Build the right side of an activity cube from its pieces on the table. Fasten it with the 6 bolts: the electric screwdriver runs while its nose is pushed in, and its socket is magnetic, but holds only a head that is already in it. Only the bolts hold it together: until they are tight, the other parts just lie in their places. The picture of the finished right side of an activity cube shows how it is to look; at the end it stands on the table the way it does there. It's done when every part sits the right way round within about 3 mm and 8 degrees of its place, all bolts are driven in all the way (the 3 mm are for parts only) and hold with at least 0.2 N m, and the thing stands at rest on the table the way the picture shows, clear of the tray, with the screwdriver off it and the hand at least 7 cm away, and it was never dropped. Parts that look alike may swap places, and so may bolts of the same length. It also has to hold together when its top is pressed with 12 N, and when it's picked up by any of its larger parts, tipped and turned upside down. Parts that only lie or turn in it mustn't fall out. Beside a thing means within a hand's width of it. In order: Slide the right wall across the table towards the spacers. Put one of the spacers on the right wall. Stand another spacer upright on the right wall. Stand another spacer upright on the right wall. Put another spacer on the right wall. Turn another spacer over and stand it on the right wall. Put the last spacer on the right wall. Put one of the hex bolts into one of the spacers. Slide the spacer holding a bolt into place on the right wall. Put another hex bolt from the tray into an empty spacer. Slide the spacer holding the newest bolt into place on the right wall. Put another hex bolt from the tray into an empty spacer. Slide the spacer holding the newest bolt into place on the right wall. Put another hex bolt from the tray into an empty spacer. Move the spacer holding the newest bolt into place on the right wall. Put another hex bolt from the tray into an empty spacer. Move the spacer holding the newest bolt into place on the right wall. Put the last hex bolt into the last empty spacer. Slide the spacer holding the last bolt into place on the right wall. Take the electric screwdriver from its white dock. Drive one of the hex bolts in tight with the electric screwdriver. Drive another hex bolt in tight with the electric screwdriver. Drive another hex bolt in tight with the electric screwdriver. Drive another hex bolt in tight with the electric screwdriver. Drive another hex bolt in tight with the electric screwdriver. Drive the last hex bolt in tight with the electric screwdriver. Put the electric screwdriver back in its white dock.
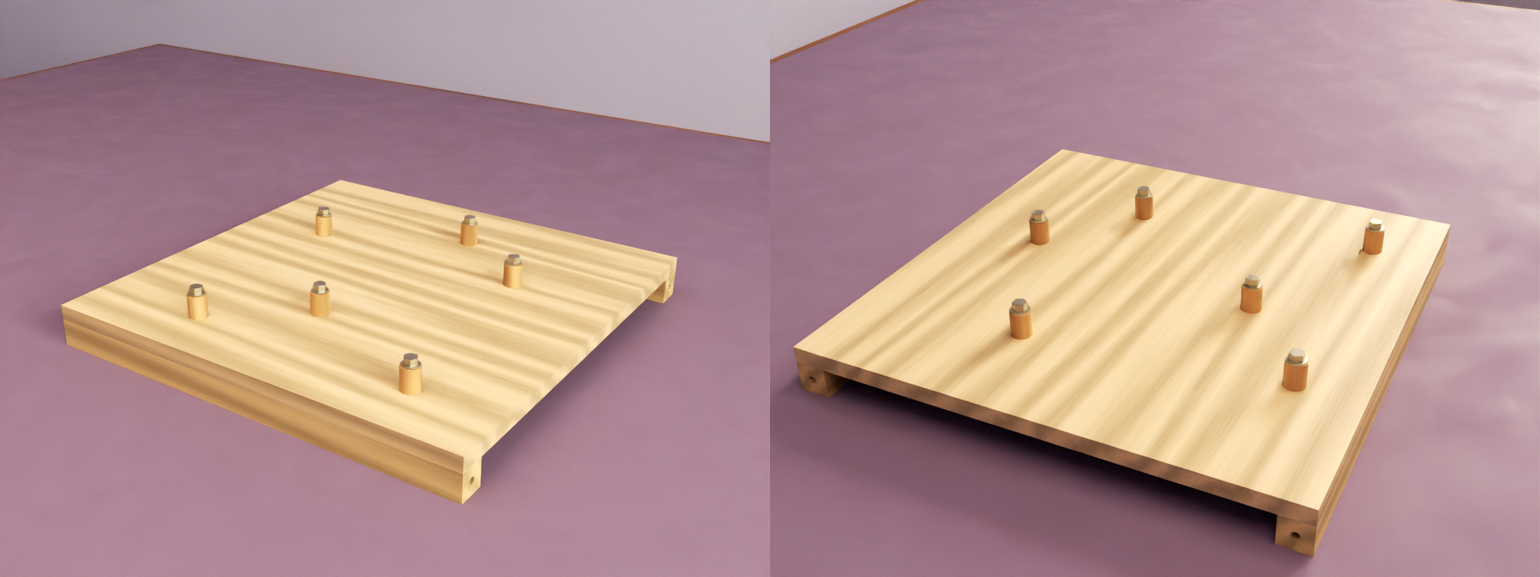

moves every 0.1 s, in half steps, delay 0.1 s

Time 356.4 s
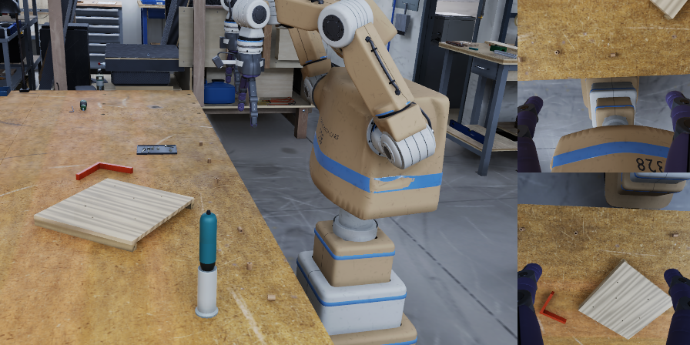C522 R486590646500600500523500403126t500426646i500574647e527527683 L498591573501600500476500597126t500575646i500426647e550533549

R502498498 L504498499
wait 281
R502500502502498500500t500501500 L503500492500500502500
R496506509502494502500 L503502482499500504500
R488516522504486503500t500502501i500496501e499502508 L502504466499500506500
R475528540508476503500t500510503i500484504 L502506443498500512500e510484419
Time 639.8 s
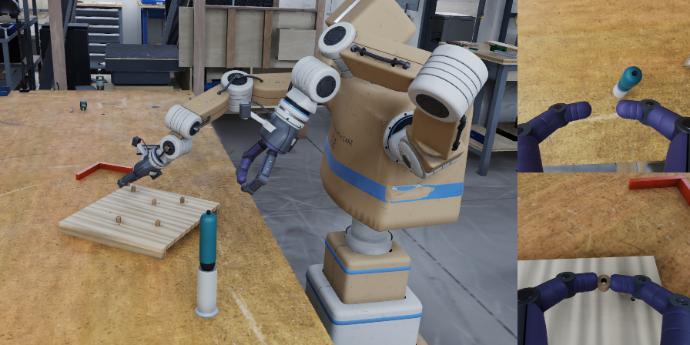C522 R410661610430564532542500591009t500487630i500512629e487591624 L504601475449585486473500596023t500520630i500481631e586545455

B500501553
B500500537
R501498504500500500500 B500500521
hold
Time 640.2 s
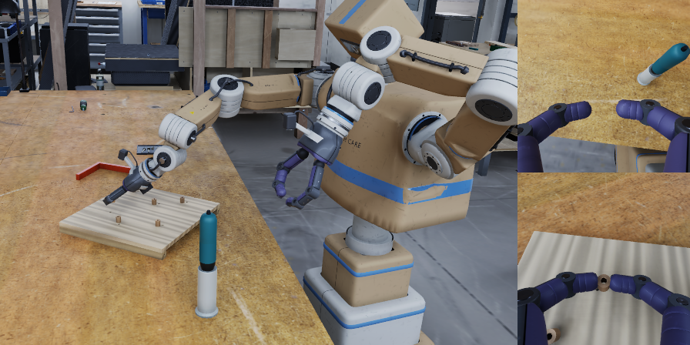C522 R408661586427564522529500596008t500487630i500512629e483591612 L520602465452585479460499592023t500520630i500481631e601545456

hold
hold
hold
hold
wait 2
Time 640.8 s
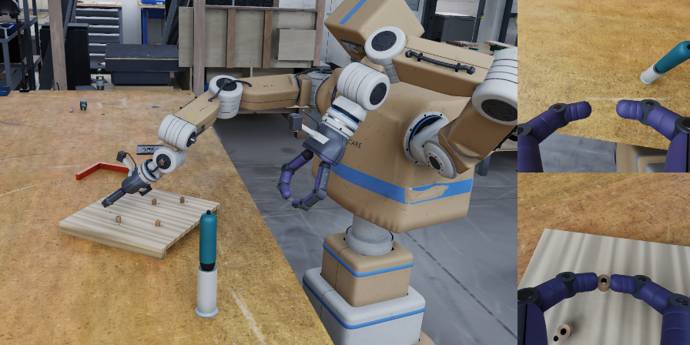C522 R408661585426564522529500596008t500487630i500512629e483591612 L520601464452585479459500591023t500520630i500481631e601545456

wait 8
Ri500496499
hold
hold
Ri500495498
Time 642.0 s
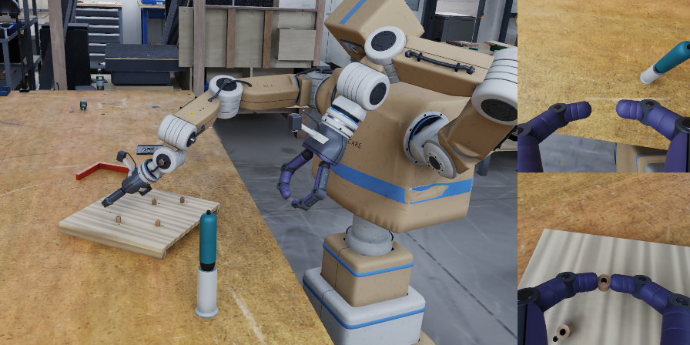C522 R408661585426564522529500596009t500487630i500513630e483591612 L520601465452585479459500591023t500520630i500481631e601545456

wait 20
Ri500495497
hold
hold
hold
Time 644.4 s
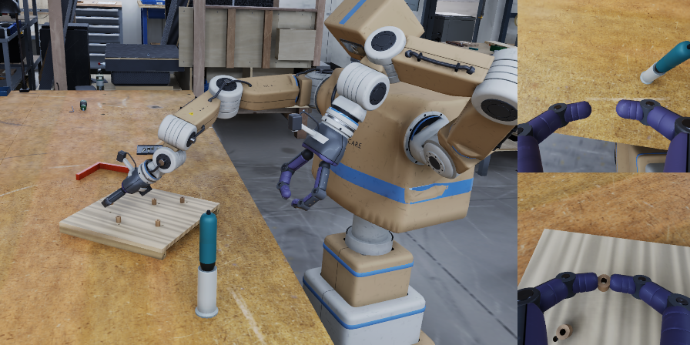C522 R408661585426564522529500596008t500487630i500512629e483591612 L520601464452585479459500591023t500520630i500481631e601545456

hold
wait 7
R502500501
R499504497497500497500
R499512496498500495500
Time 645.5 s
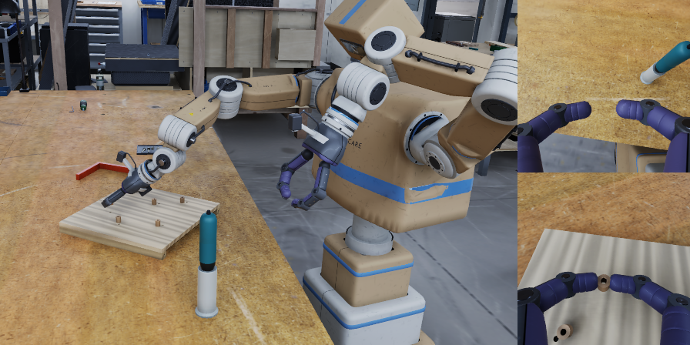C522 R407661585427565522529500596008t500487630i500512629e483591612 L520601465452585479459500591023t500520630i500481631e601545456

R500520500
R501524503
R503522503
R503516503
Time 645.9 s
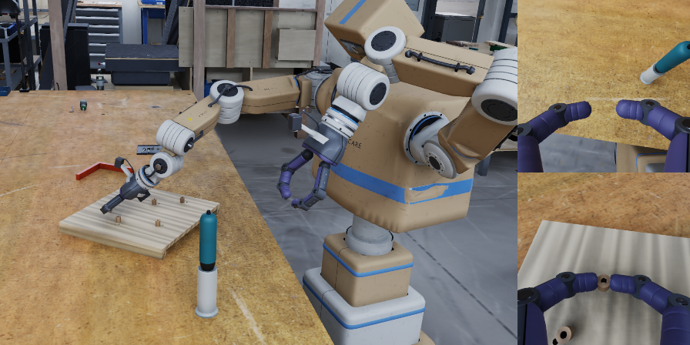C522 R407666584428566522529500596008t500487630i500512629e484595610 L520601464452585479459500591023t500520630i500481631e601545456

R503510503
R503504503t500501499i500497499
Rt500501500i500499500
Rt500498500i500502500
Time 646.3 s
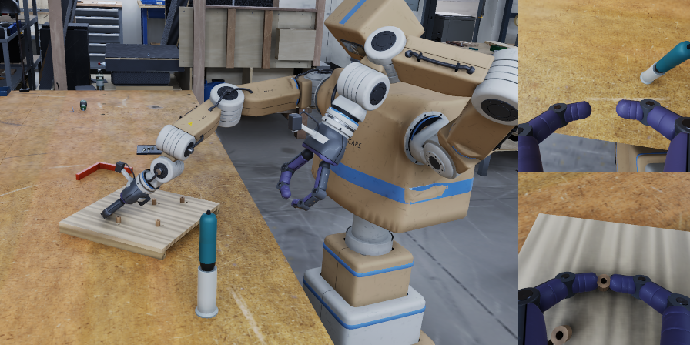C522 R407668584428566521529500596009t500487630i500512630e484596610 L520601464452585479459500591023t500520630i500481631e601545456

Rt500496500i500504500
Rt500493500i500506500
Ri500506500
Rt500497500i500504501
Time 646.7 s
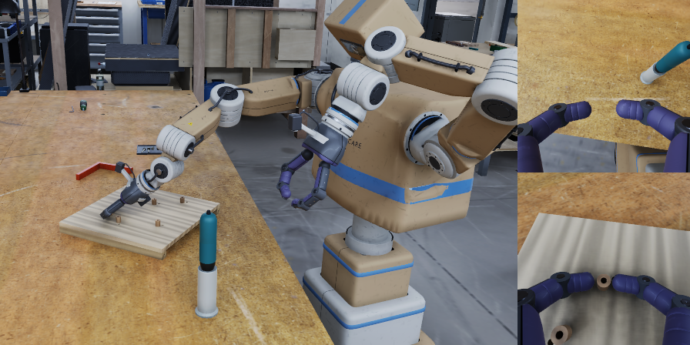C522 R407668584428566521529500596021t500480630i500518630e484596610 L520601464452585479459500591023t500520630i500481631e601545456

hold
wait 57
R503492503
R503484503
R501472503
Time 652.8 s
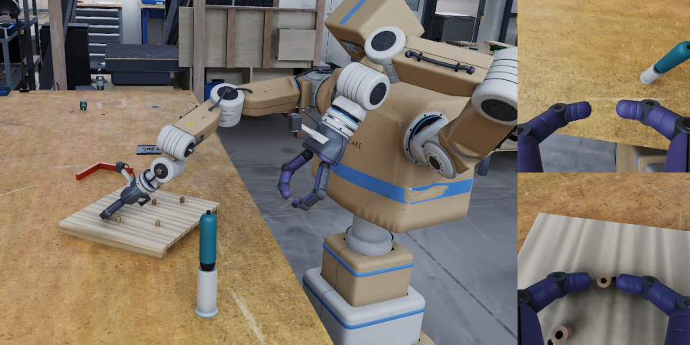C522 R407668584428566521529500596024t500480630i500520631e484595610 L520601464452585479459500591023t500520630i500481631e601545456

R501462503
R504450506498502499500
R510438514494504498500
R520446528486510493500t500501500i500499500
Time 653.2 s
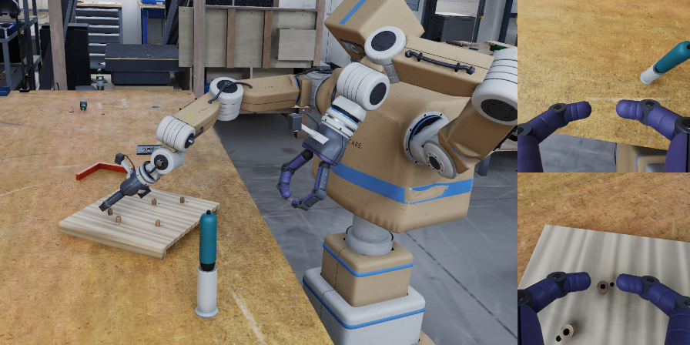C522 R408659584428566521529501596024t500480630i500520631e482588613 L520601464452585479460500591023t500520630i500481631e601545456

R531468550477518487500
R542484566470526483500t500502499i500498499e480470580
R552492579465534479500t500504499i500495498e483462588
R557496584462538476500t500503499e493456591 Le496502501
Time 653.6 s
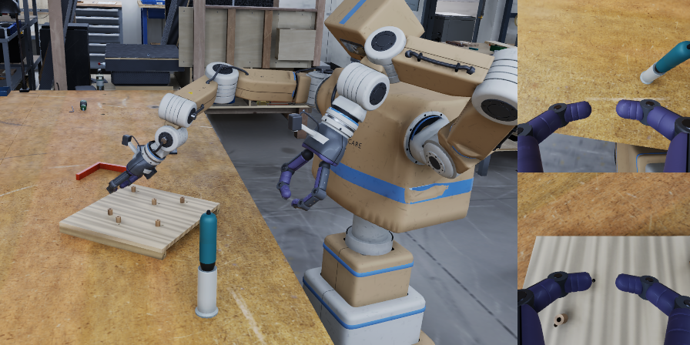C522 R414653594437576518543514589021t500481630i500518630e478580630 L520601465452585479460500591023t500520630i500481631e601544455

R558500587465540473500t500502499e499456591
R559502589468542471500t500502500i500498500e508460590
R557496584470544472500t500502500i500498500e514464586
R561502590471546468500i500498500
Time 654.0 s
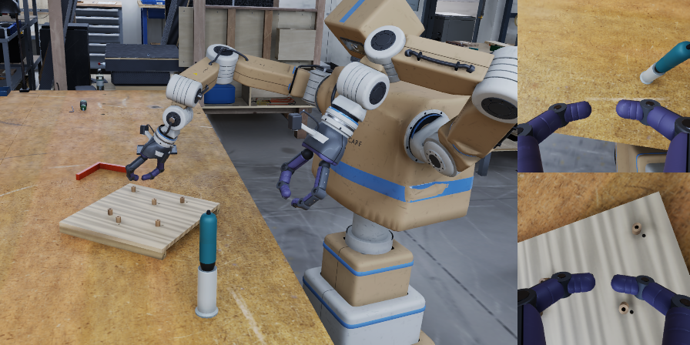C522 R427654612456589513569524568013t500485629i500514629e479572650 L520602465452585479460500591023t500520630i500481631e601545456

R557498584473546469500t500502499i500497499e521486584
R558500587477548470500t500502500i500498500
R557498584481548470500t500502500i500498500e525490571
R555498582484546469500t500502500i500498500e526490563
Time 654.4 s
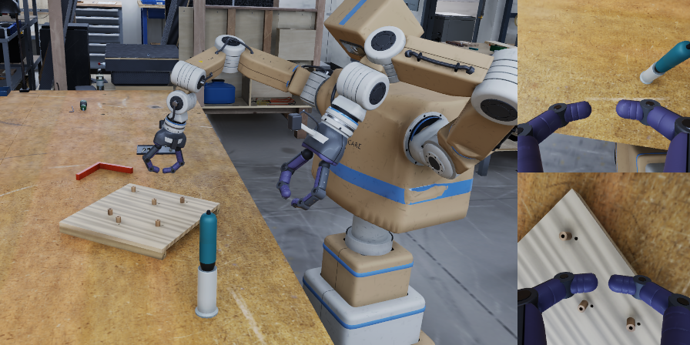C522 R439654629478597507591518537008t500487629i500512629e484570668 L520601465452585479460500591023t500520630i500481631e601545456

R550498573485542471500t500499501i500502502
R542498560490534475500
R528496540495522483500
R517498523497514490500t500499501
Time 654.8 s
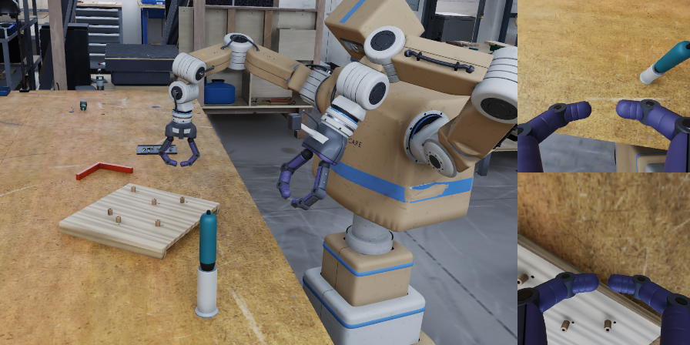C522 R449654643497600500599503510010t500487629i500513630e489570678 L520601465452585479460500591023t500520630i500481631e601545456

R507498509499506496500
hold
hold
hold
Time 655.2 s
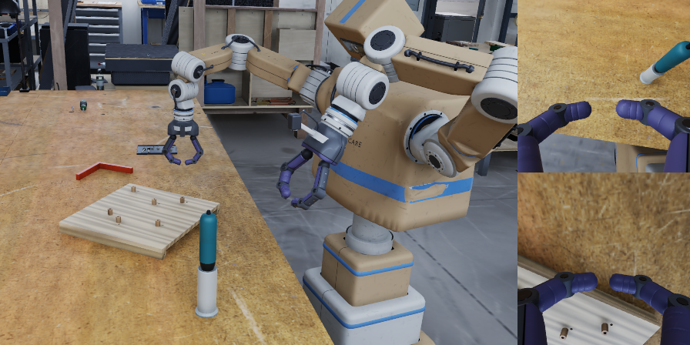C522 R450654644500600500600500506011t500486630i500513630e489570679 L520601465452585479459500591023t500520630i500481631e601545456

hold
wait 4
B499497501
B498491502
B496484503
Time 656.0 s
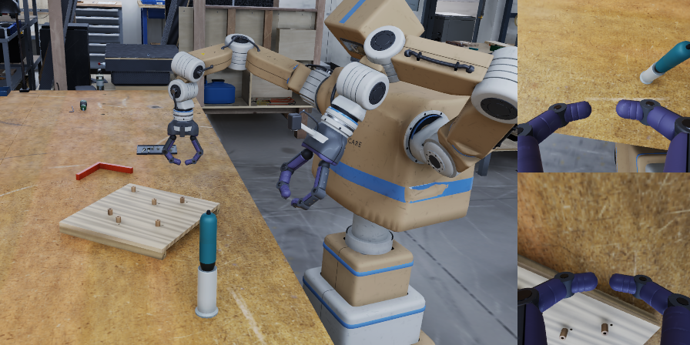C522 R450654645500600500600500506011t500486630i500513630e488570680 L520602465452585479459500591023t500520630i500481631e601545457

B494476505
B492469507
B490463509
B489456510
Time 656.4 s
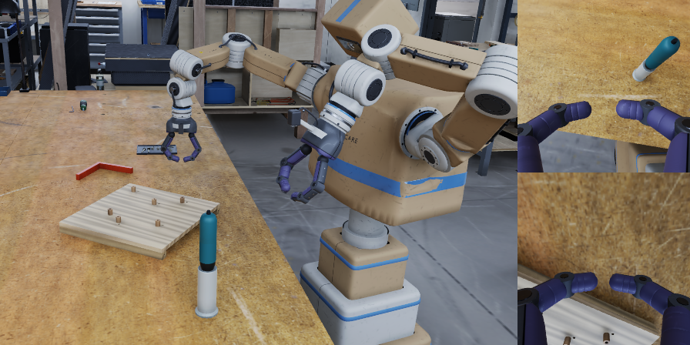C522 R447654654500600500600500508011t500486630i500513630e485570691 L520601476452585478458500591023t500520630i500481631e601545470

B487450511
B486446512
B485440513
B484438513
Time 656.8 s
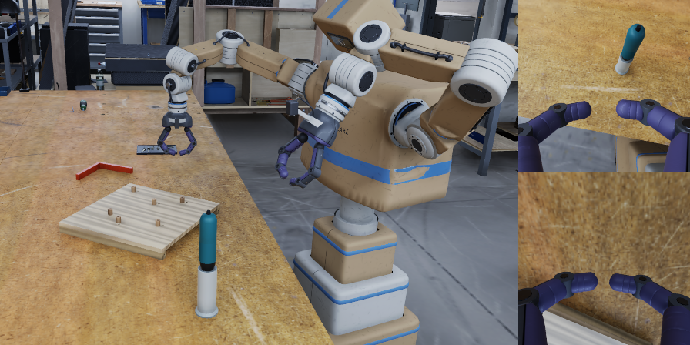C522 R441654671500600500599500511011t500486630i500513630e477570710 L520601495453585477455500589023t500520630i500481631e601545493

B483435514
B484435514
B483433515
B483433515
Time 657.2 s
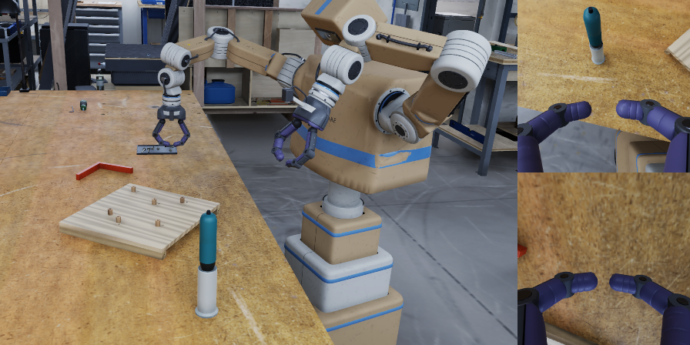C522 R432654692500600500599500515011t500486630i500513630e467570733 L518601520454585475451500587023t500520630i500481631e600545522

B483434515
B484437513
B485439513
B486445512
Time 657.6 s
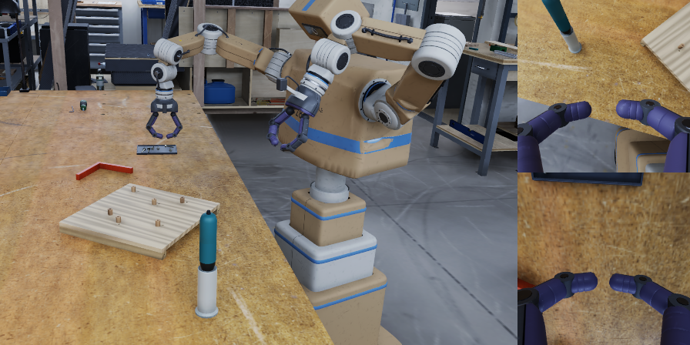C522 R423654714500600500598500519011t500486630i500513630e456570755 L516601545455585473448500585023t500520630i500481631e597545549

B487448512
B489455510
B490461508
B491467507
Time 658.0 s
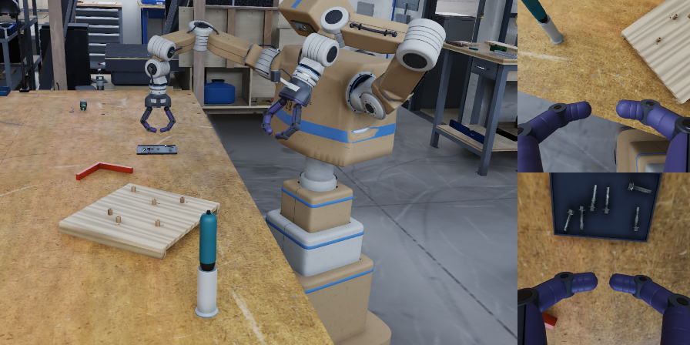C522 R415654730500600500597500523011t500486630i500513630e447570771 L514601564456585471445500584023t500520630i500481631e595545570

B493475506
B495482504
B497489502
hold
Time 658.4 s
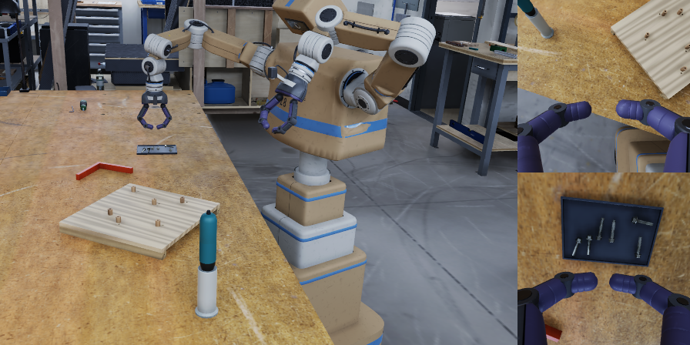C522 R411654737500600500597500524011t500486630i500513630e444570777 L512601573456585470444500583023t500520630i500481631e594545578

hold
hold
hold
hold
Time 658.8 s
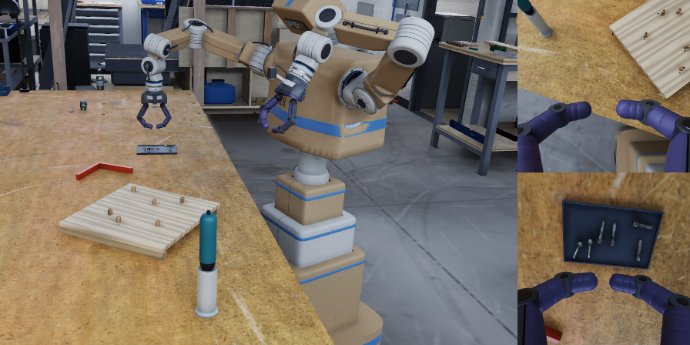C522 R411654737500600500597500524011t500486630i500513630e444570778 L512601573456585471444500583023t500520630i500481631e594545579

hold
hold
hold
hold
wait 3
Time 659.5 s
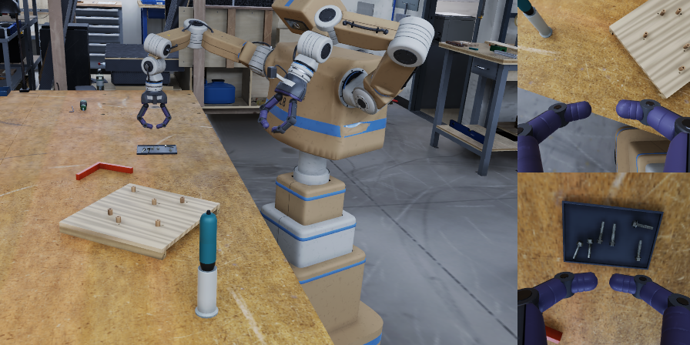C522 R411654737500600500597500524011t500486630i500513630e444570778 L512601573456585471444500583023t500520630i500481631e594545579

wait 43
R500500500500506500500
R498504499500514500500
R493512496500528500500
R487520495500546500500
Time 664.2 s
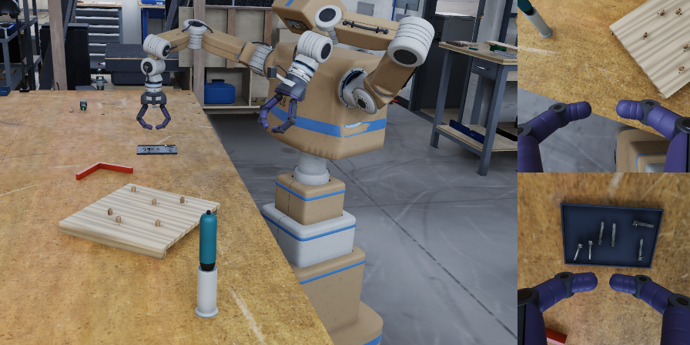C522 R410656737500600500599500513011t500486630i500513630e443571777 L512601573456585471444500583023t500520630i500481631e594545579

R483526493500558500500
R479530492500568500500
R479532492500568500500
R479532492499564502500
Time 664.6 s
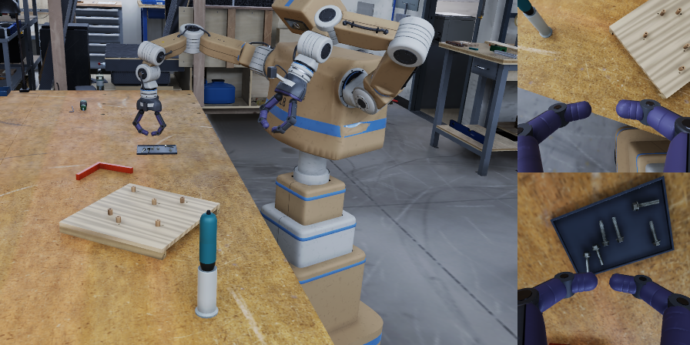C522 R406663735501600500595499469011t500486630i500513631e441576772 L512601573456585471444500583023t500520630i500481631e594545579

R481530493501550503500
R482526494501532503500
R487524495500516500500
R493526496
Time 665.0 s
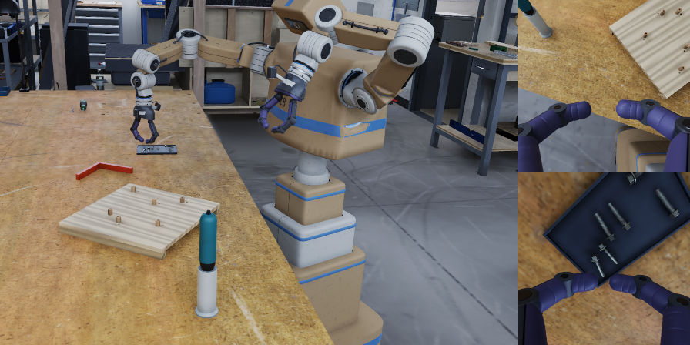C522 R402669734501600500583500445011t500486630i500513631e439580768 L512601573456585471444500583023t500520630i500481631e594545579

R497518498
hold
R502498501
hold
hold
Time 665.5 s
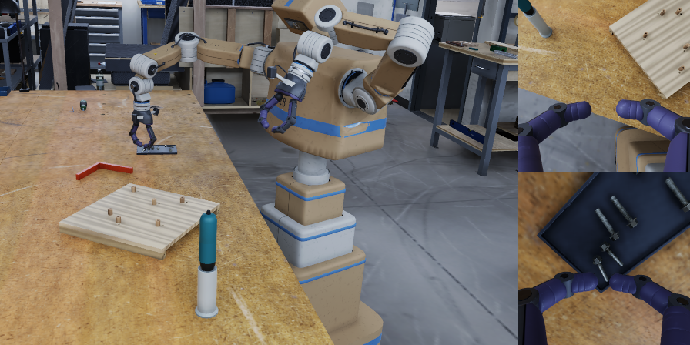C522 R401672734501600500583500445011t500486630i500513631e438581767 L512601573456585471444500583023t500520630i500481631e594545579

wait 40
R503498499
R503502499
R502508501
R502516501
R502520501
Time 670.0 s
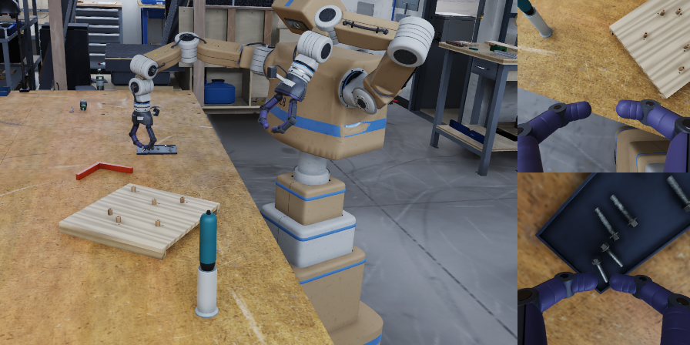C522 R401674734501600500583499445011t500486630i500513631e438583766 L512601573456585471444500583023t500520630i500481631e594545579

R502516501
R502510501
hold
hold
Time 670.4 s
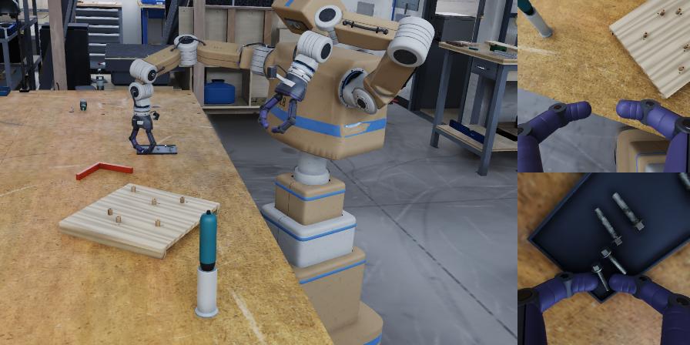C522 R401677734501600500583500445010t500486630i500513630e438584766 L512601573456585471444500583023t500520630i500481631e594545579

hold
hold
Ri500501501
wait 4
Ri500501502
Rt500502500i500499501
R502498501i500498499
Rt500504498i500495497
Rt500505497i500492496
Rt500504498
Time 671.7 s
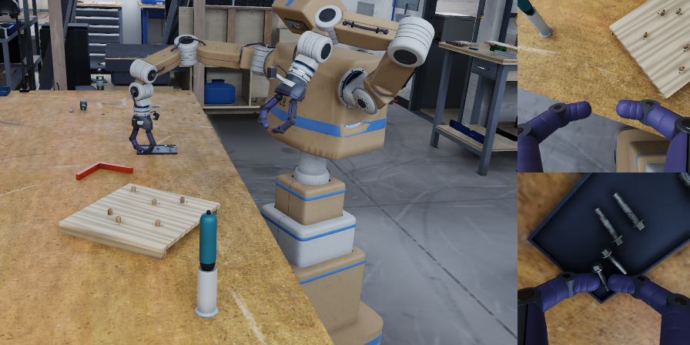C522 R400677734501600500583499445004t500489629i500510629e438584766 L512601573456585471444500583023t500520630i500481631e594545579

Ri500496499
Rt500502500i500497500
R502498501t500501500i500499500
R502500501i500499500
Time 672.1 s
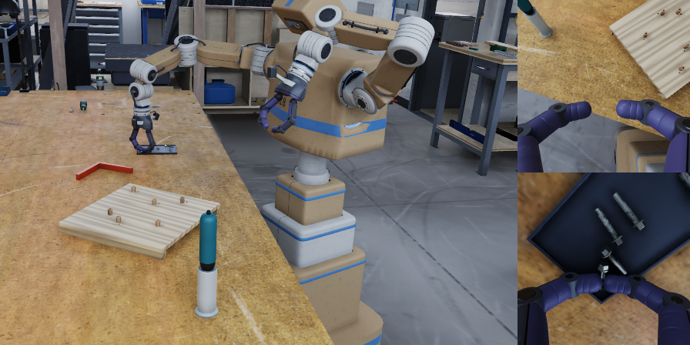C522 R401677734501600500583500445000t500491628i500507629e438584766 L512601573456585471444500583023t500520630i500481631e594545579

Ri500500501
Rt500500501
Rt500502500i500498499
hold
Ri500497499
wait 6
Re500536504
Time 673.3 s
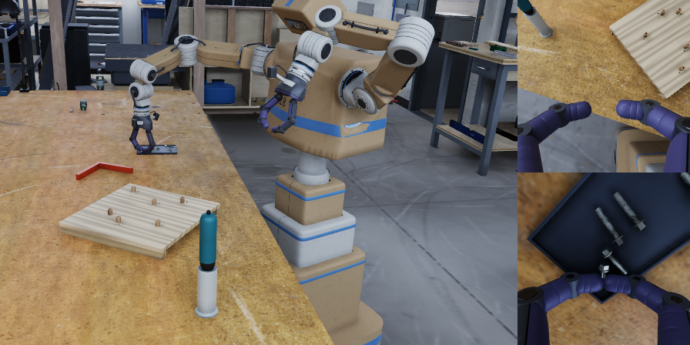C522 R400677734501600500583500444000t500491629i500508629e438584766 L512601573456585471444500583023t500520630i500481631e594545579

Le496500500
R505500503500500500500i500496498e500518500
hold
Rt500503499i500495497
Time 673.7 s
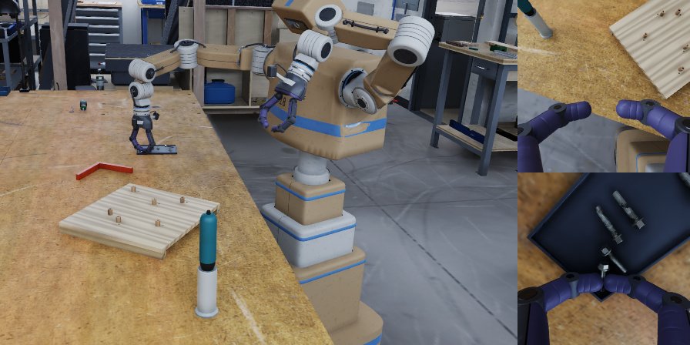C522 R401677734500600500583500445000t500491629i500507629e438588767 L512601573456585471444500583023t500520630i500481631e594545579

R502496501
R503492502t500504499i500494497
R503484502i500493496
R502476501t500504498e499480495
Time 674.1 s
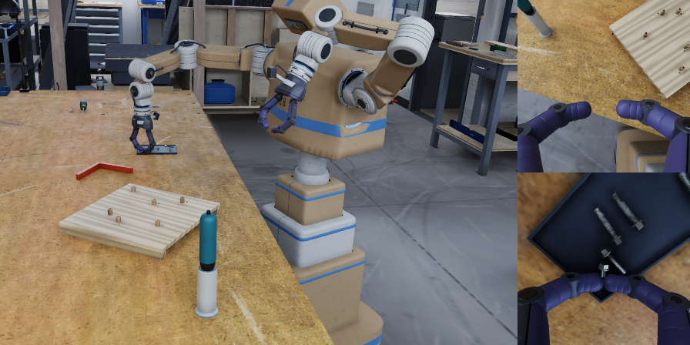C522 R401676734501600500583500445000t500492629i500508629e438588768 L512601573456585471444500583023t500520630i500481631e594545579

R502474497502494501500
R504476493506484501500e497472477
R508484491511474502500e496470463
R508488486515464502500 Le496500500
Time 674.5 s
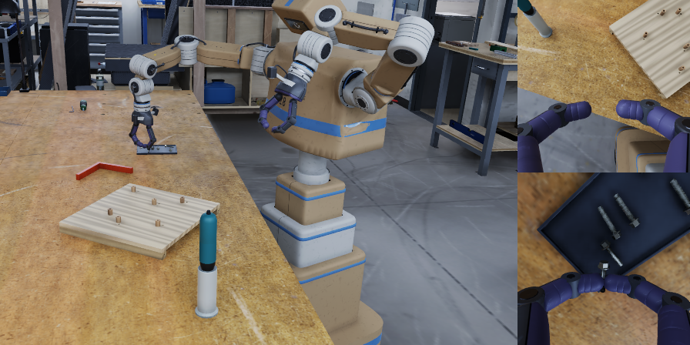C522 R401672733500600504588502453000t500492629i500508629e438582764 L512601573456585471444500583023t500520630i500481631e594544578

R510494483519458499500e496482444
R512500484520456498500
R508492482520454498500
R510496483521452496500i500492495
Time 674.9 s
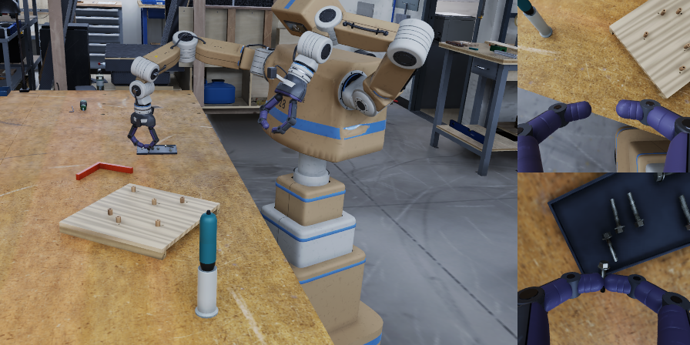C522 R403671729497598517599506485000t500492629i500508629e437579754 L512601573456585471444500583023t500520630i500481631e594546579

R510498483519458495500
R511498485517462494500
R509504489515470495500
R507512492509478496500
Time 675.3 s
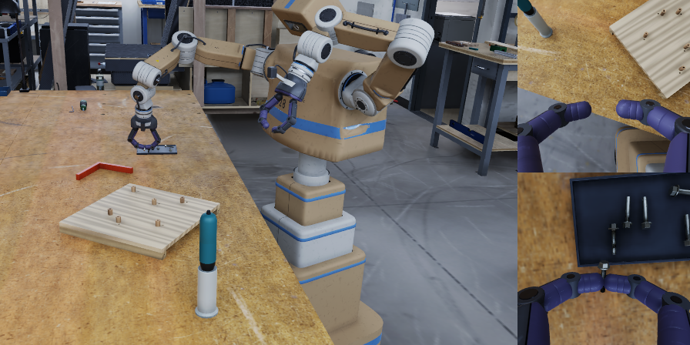C522 R404672726495596528599502513000t500492629i500507629e438579743 L512601573456585471444500583023t500520630i500481631e594546579

R504514498505488499500
R502512501
R502506501
hold
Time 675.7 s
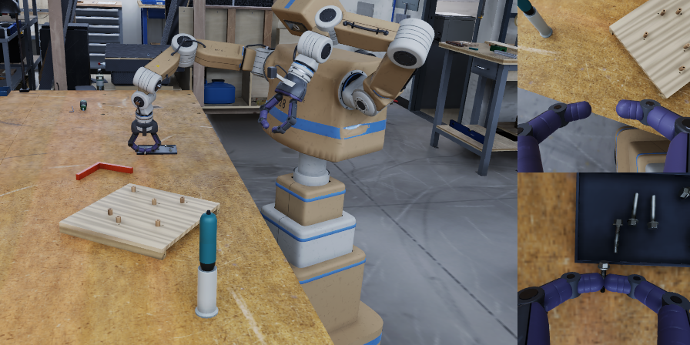C522 R404674726494595530598500518000t500492629i500507629e438581741 L512601573456585471444500583023t500520630i500481631e594546579

hold
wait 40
Rt500503499
hold
R503498502
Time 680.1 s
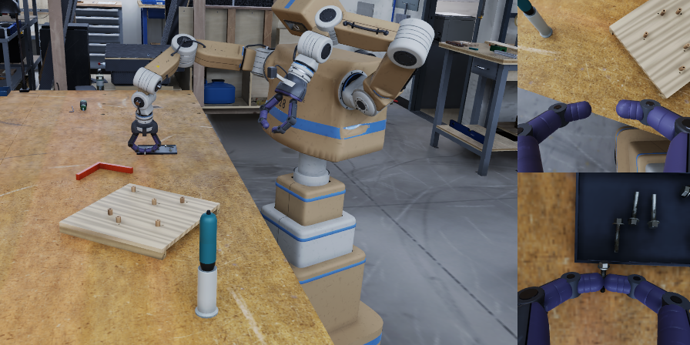C522 R404674726494595530598500518000t500492630i500507629e438581741 L512601573456585471444500583023t500520630i500481631e594546579

R503500502501498498500t500504498
R501504503
R501506503
R501504503t500502499i500495497
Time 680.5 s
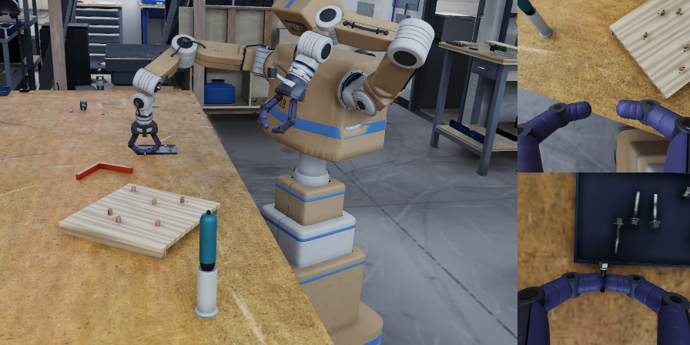C522 R404676726495595531598499519000t500492630i500507630e438582740 L512601573456585471444500583023t500520630i500481631e594546579

Rt500501500i500499499
Rt500498500i500502500
hold
Rt500498500
